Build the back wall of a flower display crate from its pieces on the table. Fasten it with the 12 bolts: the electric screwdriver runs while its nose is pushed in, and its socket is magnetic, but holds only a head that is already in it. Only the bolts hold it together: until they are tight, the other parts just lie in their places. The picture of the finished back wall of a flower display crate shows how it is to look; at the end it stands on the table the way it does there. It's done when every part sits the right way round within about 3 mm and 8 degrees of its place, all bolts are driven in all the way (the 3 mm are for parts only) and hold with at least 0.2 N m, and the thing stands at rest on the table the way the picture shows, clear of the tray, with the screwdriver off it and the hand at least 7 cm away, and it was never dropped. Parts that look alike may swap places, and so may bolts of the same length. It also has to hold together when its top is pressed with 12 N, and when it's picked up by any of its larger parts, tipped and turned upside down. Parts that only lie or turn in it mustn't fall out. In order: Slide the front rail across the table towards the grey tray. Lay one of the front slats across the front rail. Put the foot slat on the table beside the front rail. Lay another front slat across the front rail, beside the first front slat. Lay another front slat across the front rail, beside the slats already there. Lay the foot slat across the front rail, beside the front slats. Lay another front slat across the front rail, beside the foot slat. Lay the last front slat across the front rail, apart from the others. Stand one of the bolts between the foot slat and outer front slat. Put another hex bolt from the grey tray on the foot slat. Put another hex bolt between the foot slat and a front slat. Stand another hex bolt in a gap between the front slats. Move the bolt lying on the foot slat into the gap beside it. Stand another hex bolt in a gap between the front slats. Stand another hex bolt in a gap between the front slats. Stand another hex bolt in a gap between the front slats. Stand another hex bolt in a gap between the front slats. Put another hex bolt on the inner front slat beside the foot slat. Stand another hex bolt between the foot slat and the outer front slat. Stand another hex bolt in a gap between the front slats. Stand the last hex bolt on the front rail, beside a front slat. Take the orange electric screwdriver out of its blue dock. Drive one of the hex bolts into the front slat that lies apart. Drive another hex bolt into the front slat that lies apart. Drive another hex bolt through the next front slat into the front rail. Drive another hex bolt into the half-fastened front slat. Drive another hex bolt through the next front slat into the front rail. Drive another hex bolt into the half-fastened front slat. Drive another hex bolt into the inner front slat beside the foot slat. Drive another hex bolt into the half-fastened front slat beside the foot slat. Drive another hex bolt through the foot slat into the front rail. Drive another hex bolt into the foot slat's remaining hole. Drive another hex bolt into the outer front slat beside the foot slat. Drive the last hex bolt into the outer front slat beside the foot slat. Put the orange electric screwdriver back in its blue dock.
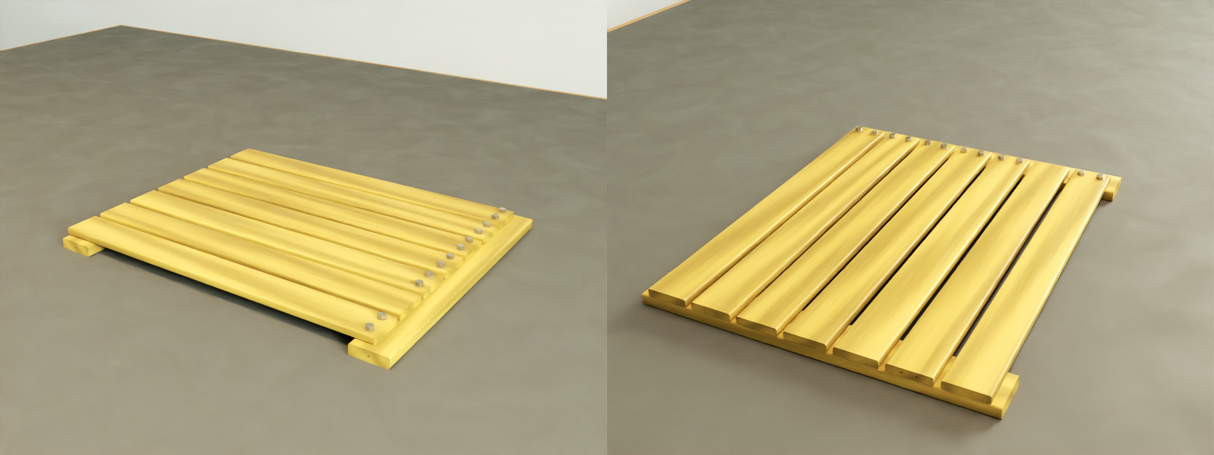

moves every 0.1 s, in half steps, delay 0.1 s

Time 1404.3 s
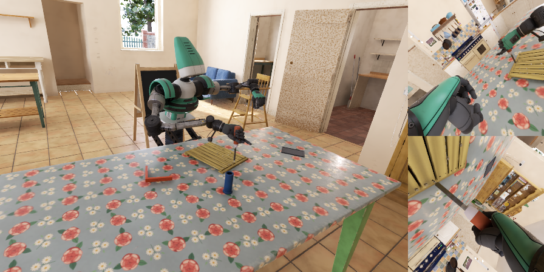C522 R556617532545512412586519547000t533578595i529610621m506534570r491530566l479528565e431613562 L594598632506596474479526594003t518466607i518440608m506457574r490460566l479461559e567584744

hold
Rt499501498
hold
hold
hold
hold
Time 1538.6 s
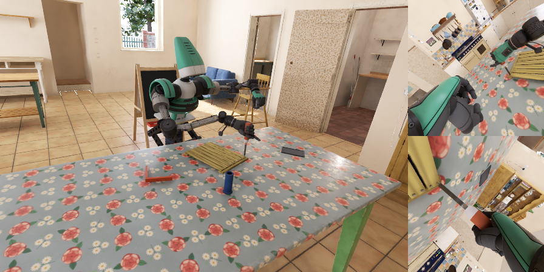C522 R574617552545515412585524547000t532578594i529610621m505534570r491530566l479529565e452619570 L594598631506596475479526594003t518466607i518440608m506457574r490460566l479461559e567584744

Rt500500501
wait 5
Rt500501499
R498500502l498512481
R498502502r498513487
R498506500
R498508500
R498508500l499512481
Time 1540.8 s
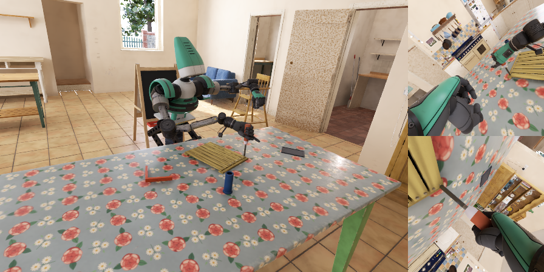C522 R574620552545515412585524547000t533578594i529610621m506534570r491530566l479528565e451620571 L594598632506596474479526594003t518466607i518440608m506457574r490460566l479461559e567584744

hold
hold
hold
Rt501500500
R500510500
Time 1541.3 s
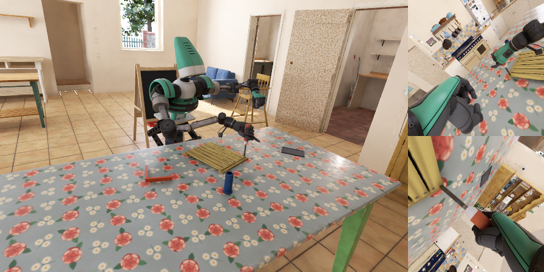C522 R574620552545515412585524547000t533578594i529610621m506534570r491530566l479528565e452620571 L594598632506596474479526594003t518466607i518440608m506457574r490460566l479461559e567584744

hold
Rt500500501l500512481
R500510502
hold
hold
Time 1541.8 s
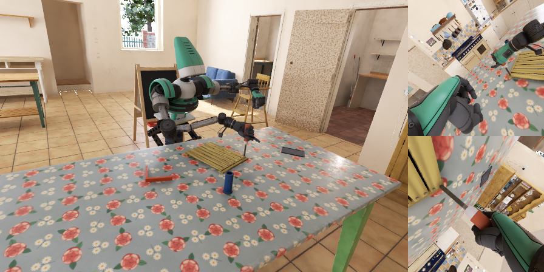C522 R574620552545516412585524547000t533578595i529610621m506534570r491530566l479529565e452620571 L594598632506596474479526594003t518466607i518440608m506457574r490460566l479461559e567584744

Rl499512481
Rt499501500
R500510502
Rt499501499
hold
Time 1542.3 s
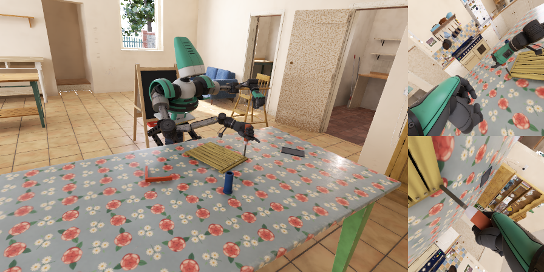C522 R574620552545516412585524547000t532578595i529610621m506534570r491530566l479529565e452620571 L594598632506596474479526594003t518466607i518440608m506457574r490460566l479461559e567584744

hold
R500510502t500500499
hold
R498510502m499511488
hold
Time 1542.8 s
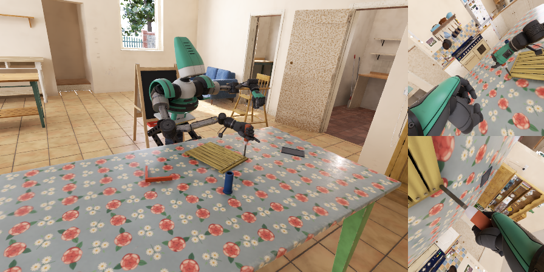C522 R574620552545516412585524547000t532578594i529610621m506534570r491530566l479529565e452620571 L594598632506596474479526594003t518466607i518440608m506457574r490460566l479461559e567584744

R498512500
Rt501500500
R500510500
hold
R500510502m500511487
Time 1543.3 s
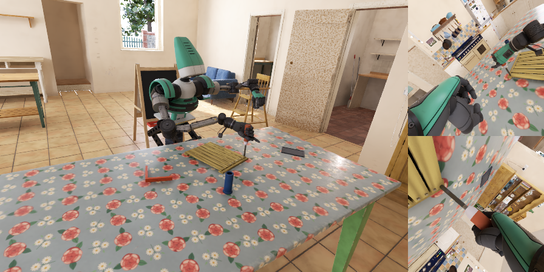C522 R574620552545516412585524547000t533578594i529610621m505534570r491530566l479529565e451620571 L594598632506596474479526594003t518466607i518440608m506457574r490460566l479461559e567584744

hold
hold
hold
hold
R500512502l498512481
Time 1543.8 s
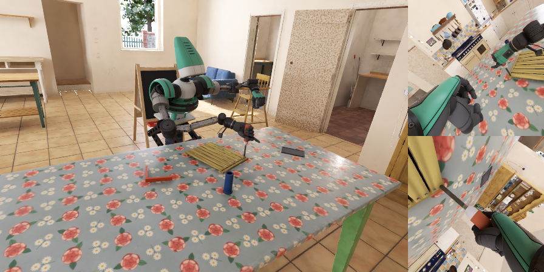C522 R574620552545516412585524547000t533578594i529610621m506534570r491530566l479529565e451620571 L594598632506596474479526594003t518466607i518440608m506457574r490460566l479461559e567584744

Rt499500501
Rr499513488
Rl499512481
hold
Rt500501499
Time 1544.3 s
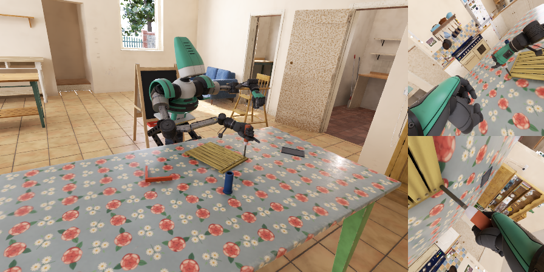C522 R574621552545516412585524547000t532578595i529610621m506534570r491530566l478528565e452620571 L594598632506596474479526594003t518466607i518440608m506457574r490460566l479461559e567584744

hold
hold
hold
Rr498513487
Rt501500499
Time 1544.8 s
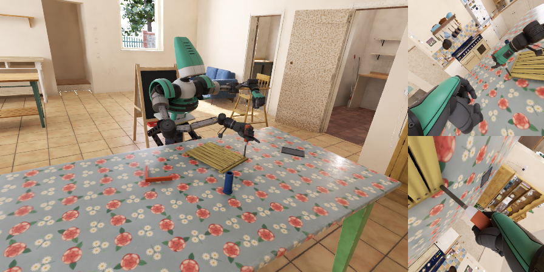C522 R574621552545516412585524548000t532578595i529610621m506534570r491530566l478528565e451620571 L594598632506596474479526594003t518466607i518440608m506457574r490460566l479461559e567584744

hold
hold
Rm499511487
Rl500512481
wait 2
Rl499512481
Rt499500500
hold
Rm500511487
hold
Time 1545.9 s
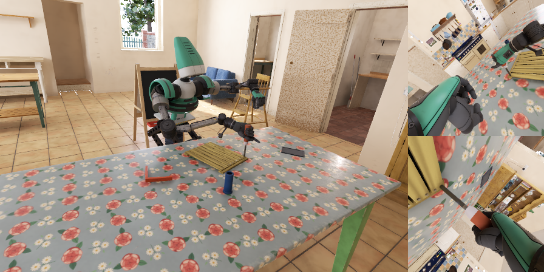C522 R574621552545516412585524547000t532578594i529610621m505534570r491530566l479529565e451620571 L594598632506596474479526594003t518466607i518440608m506457574r490460566l479461559e567584744

Rt500501500r499513487
hold
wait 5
Rt501500499
Rr498513487
hold
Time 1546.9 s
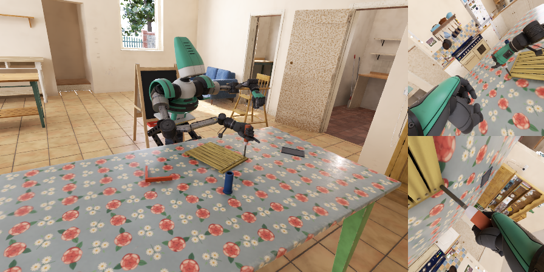C522 R574621552545516412585524547000t532578595i529610621m506534570r491530566l479529565e452620571 L594598632506596474479526594003t518466607i518440608m506457574r490460566l479461559e567584744

hold
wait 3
Rt499500500
hold
hold
hold
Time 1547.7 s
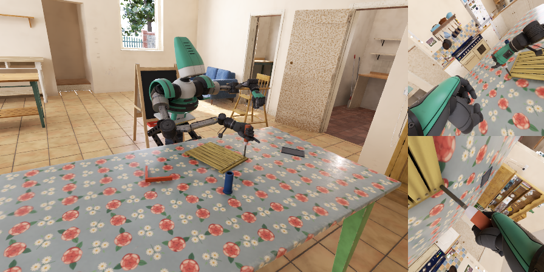C522 R574621552545516412585524547000t533578594i529610621m505534570r491530566l478528565e451620571 L594598632506596474479526594003t518466607i518440608m506457574r490460566l479461559e567584744

hold
hold
hold
hold
hold
Rm499511486
Rt501500500l498512481
hold
hold
Rl499512481
hold
Rm500511487
hold
Rt499501500
hold
hold
hold
hold
Rt500500499l500512481
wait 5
Rt501500500
hold
hold
Rl499512481
hold
R498508502
R499504504
R501500506496500503500
R503496514491500504500t499500500
R506494521485500505500
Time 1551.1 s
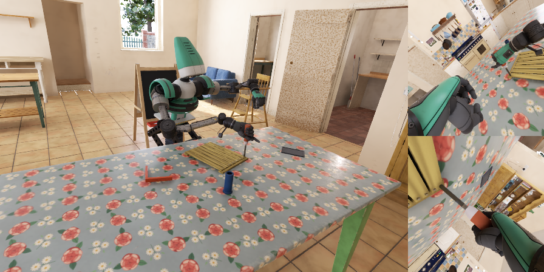C522 R574620553545515412585524547000t533578594i529610621m506534570r491530566l479529565e452620571 L594598632506596474479526594003t518466607i518440608m506457574r490460566l479461559e567584744

R509494531479500508500
R511494541473500510500
R514496546470500510500t500501500m499511487
R517500550468500511500
R516500546468500513500
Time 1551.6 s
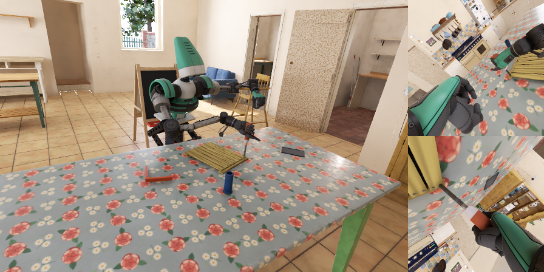C522 R577618561544499410582540540000t532578594i529610621m506534570r491530566l479529565e457620573 L594598631506597475479526594003t518466607i518440608m506457574r490460566l479461559e567584744

R512498538473500510500
R507492523481502506500
R499484504489504504500l498512481
R490472482496508501500
R482462461504512497500
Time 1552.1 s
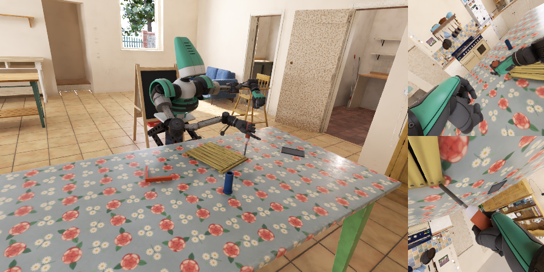C522 R579616568544482412579554528000t532578595i529610621m505534570r491530566l479529565e463619576 L594598632506596474479526594003t518466607i518440608m506457574r490460566l479461559e567584744

R474454442509514494500t501500499
R469450429511518492500e485478477
R467450421511520492500l499512481
R465454420511520492500
R462462418511520492500
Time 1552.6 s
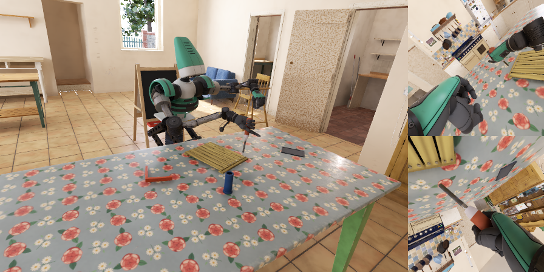C522 R572605552530486406585548520000t533578594i529610621m505534570r491530566l478528565e460614571 L594598631506596474479526594003t518466607i518440608m506457574r490460566l479461559e567584744

R462470416511522492500
R461478412512524491500t499500500
R461486412512524489500
R459490411512522489500
R456490409512522489500m500511487
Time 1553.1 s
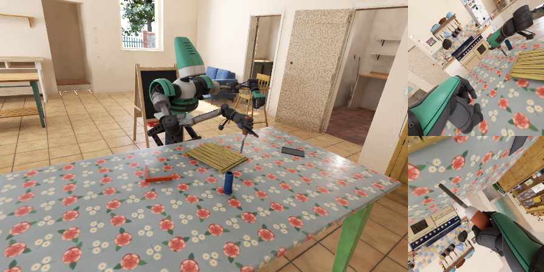C522 R561598529509494401592539506000t533578594i529610621m505534570r491530566l479529565e456612568 L594598631506596474479526594003t518466607i518440608m506457574r490460566l479461559e567584744

R456488407512524491500
R456488407512524491500
R458490409512522489500
R458490409512522489500l499512480e500476490
R457488411512522489500
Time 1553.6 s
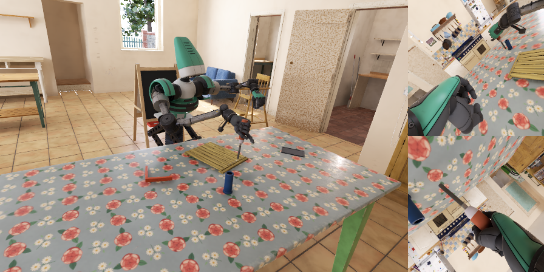C522 R549596504488505401595531490000t532578594i529610621m506534570r491530566l479528565e454608565 L594598631506596474479526594003t518466607i518440608m506457574r490460566l479461559e567584744

R458480415511520492500
R463470422509516492500
R470456433507512494500
R474448444505508497500t501500500
R478446454502504498500l499512481
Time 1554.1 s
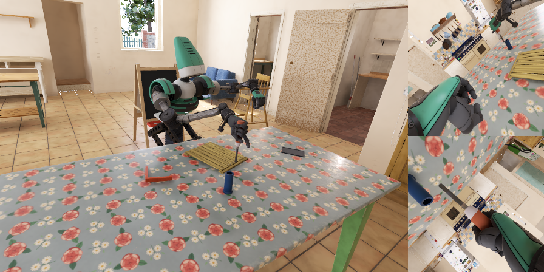C522 R538591481471515405594526476000t532578594i529610621m506534570r491530566l479528565e456600563 L594598631506597475479526594003t518466607i518440608m506457574r490460566l479461559e567584744

R479464459
R480496461m499511488
R482526463502500500500
R483544469
R487546478t499500500
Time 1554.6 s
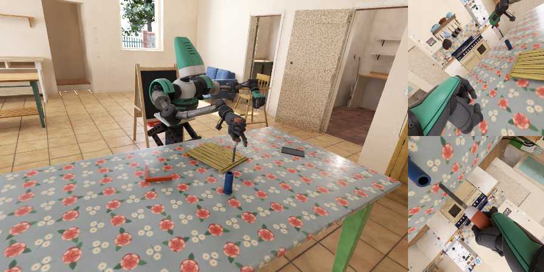C522 R532587470469516406593525474000t533578594i529610621m506534570r491530566l479528565e457595562 L594598631506596474479526594003t518466607i518440608m506457574r490460566l479461559e567584744

R491534486
R496518493
hold
hold
hold
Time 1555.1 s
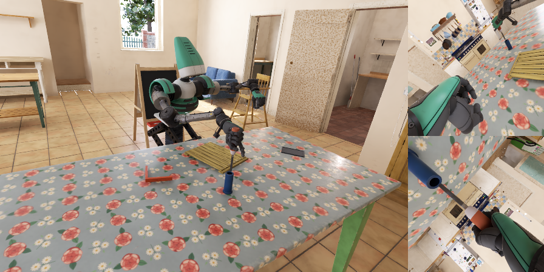C522 R531595466469516406593525474000t532578594i529610621m505534570r491530566l479528565e456598562 L594598631506596475479526594003t518466607i518440608m506457574r490460566l479461559e567584744

R498498502m499511487r498513487
hold
hold
hold
hold
hold
Rt501500500
hold
Rl500512481
hold
hold
Rt499500500l499512481
hold
hold
hold
hold
hold
Rm500511487
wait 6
Rr498513488l498512481
hold
hold
Rl499512482
Rm499511487
hold
hold
hold
hold
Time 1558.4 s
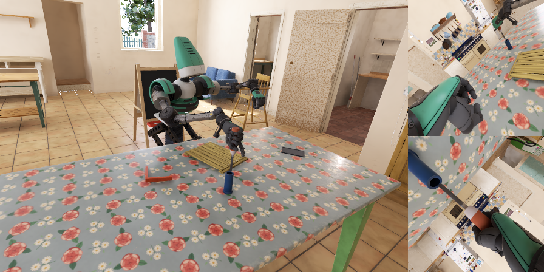C522 R531595466469516406593525474000t532578595i529610621m505534570r491530566l479529565e456598562 L594598631506597475479526594003t518466607i518440608m506457574r490460566l479461559e567584744

hold
Rl499512481
Rr498513487
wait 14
Rr499513487
hold
hold
hold
R498502500
R498506498
R497518496500500498500
R497532496
R496544499r498513488
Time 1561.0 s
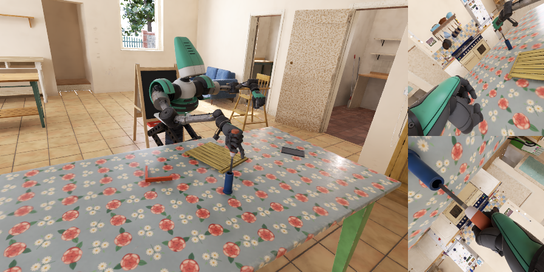C522 R530598465470516406593525474000t532578595i529610621m505534570r491530566l479529565e455599563 L594598631506596475479526594003t518466607i518440608m506457574r490460566l479461559e567584744

R498550500
R498554502
R498556502
R498552502
R500548502
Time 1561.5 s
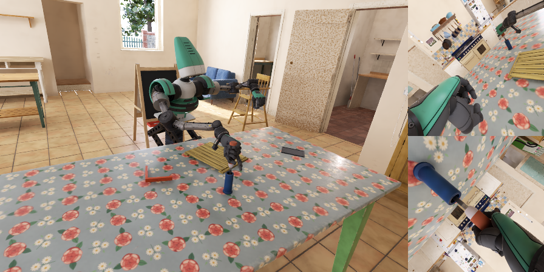C522 R530611465470516406593524474000t532578595i529610621m505534570r491530566l479529565e454605564 L594598631506597475479526594003t518466607i518440608m506457574r490460566l479461559e567584744

R500538502r498513487
R500526502
R500512502
hold
hold
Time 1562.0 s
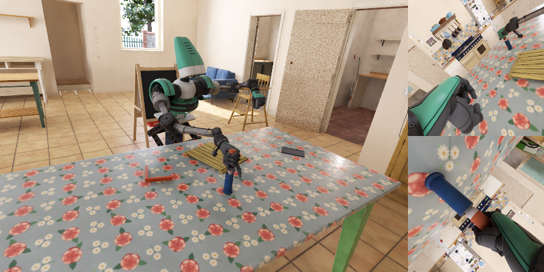C522 R530621465470515406593524474000t532578595i529610621m505534570r491530566l479529565e454608565 L594598631506597475479526594003t518466607i518440608m506457574r490460566l479461559e567584744

hold
R500496500
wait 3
R498500500
R498504500
R498508500
R500508502
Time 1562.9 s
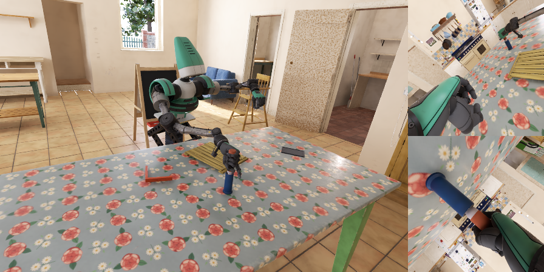C522 R530621465470515406593525474000t532578595i529610621m505534570r491530566l479529565e454608565 L594598631506596475479526594003t518466607i518440608m506457574r490460566l479461559e567584744

R500508502m500511488
R500510500
R500500500500500500500l500512481
hold
R502498500
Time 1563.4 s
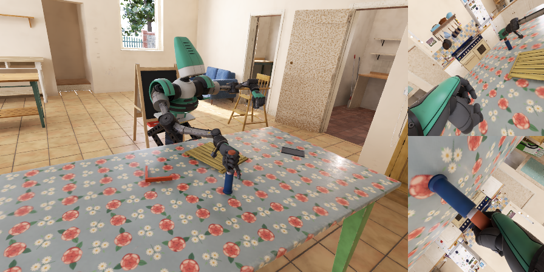C522 R530622465470516406593525474000t532578595i529610621m506534570r491530566l479529565e454608566 L594598632506596474479526594003t518466607i518440608m506457574r490460566l479461559e567584744

Rl499512481
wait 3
Rm499511487
hold
Rm500502498r500503497l499505492
Rt500496505i499499500m500502500
Rt499479520i496498501m500503512r499502503l500505494
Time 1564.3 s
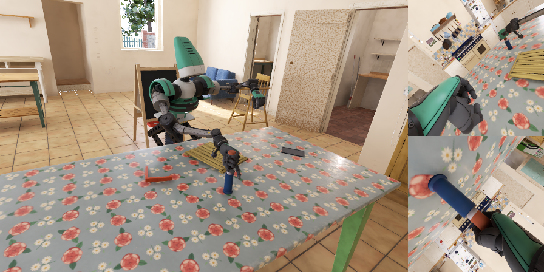C522 R530622465470515406593525474000t532578595i529610621m506534571r491530567l478529567e454608565 L594598631506596474479526594003t518466607i518440608m506457574r490460566l479461559e567584744

Rt496443531i494497502m499526542r498512532l500504511
Rt488421523i494499502m499553551r497543553l497524536
Rt486434509i496497502m499561538r498564547l492558538
Rt487462498m499541513r498563521l493568520
Rt493484496i499498501m500523501l498546500
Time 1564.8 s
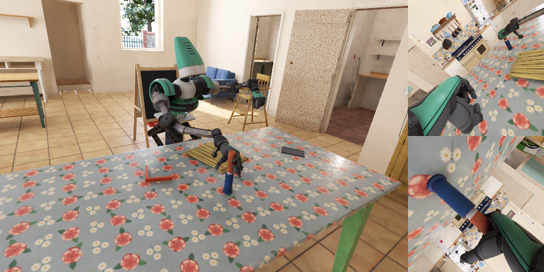C522 R530622465470516406593525474086t520497626i522607624m504589626r488581623l472569610e454608566 L594598631506596474479526594003t518466607i518440608m506457574r490460566l479461559e567584744

Rm500512499r500516498l502519494
Rr500506499
Rl500504498
Rl500503498
hold
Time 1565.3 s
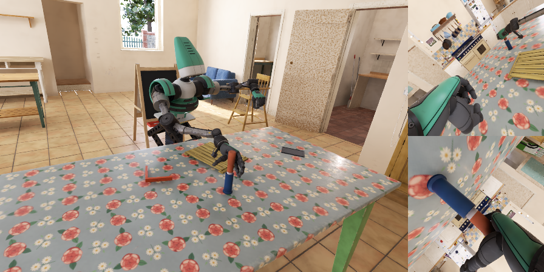C522 R530622465470516406593525474096t516488623i521606624m504606625r487607622l472603603e454608566 L594598631506596474479526594003t518466607i518440608m506457574r490460566l479461559e567584744

R501500504
R502498512
R507496525
R512492536
R517490554
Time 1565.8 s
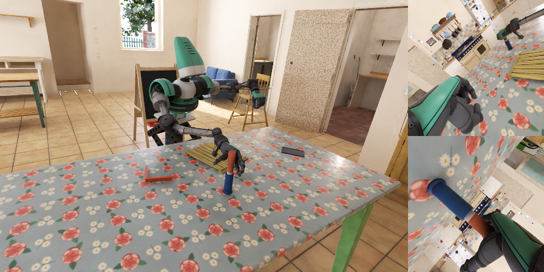C522 R531622469470516406593524474096t516487623i521606624m504606625r487607622l473601604e453609566 L594598631506596475479526594003t518466607i518440608m506457574r490460566l479461559e567584744

R520488567
R524484577
R525484581
R523486569
R517492550
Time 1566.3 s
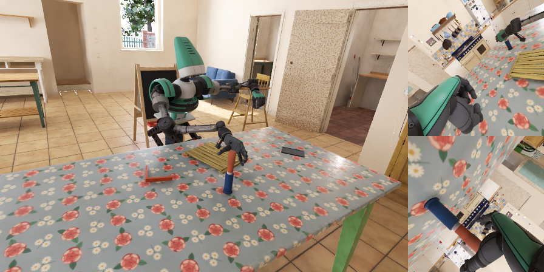C522 R537619488470516406594524475096t516487623i521606624m504606625r487607622l473601604e451614568 L594598631506596474479526594003t518466607i518440608m506457574r490460566l479461559e567584744

R508496527
R502498512
R500498502
hold
hold
hold
